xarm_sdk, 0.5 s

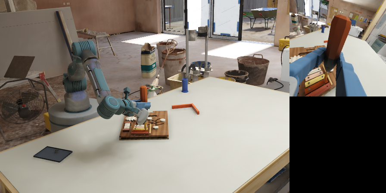R 641 41 171, -10 96 -27, 99 10 0, 33. Base. Camera 1688 -878 713, -71 62 -34, 67 74 -5
arm.set_servo_cartesian([641.0, 41.2, 170.5, 179.6, -74.4, 96.2])
arm.set_gripper_position(315)
base.move(0.0, 0.0, 0.0)

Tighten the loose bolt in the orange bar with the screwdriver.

arm.set_servo_cartesian([641.1, 40.8, 168.0, 180.0, -74.4, 96.0])
arm.set_gripper_position(185)
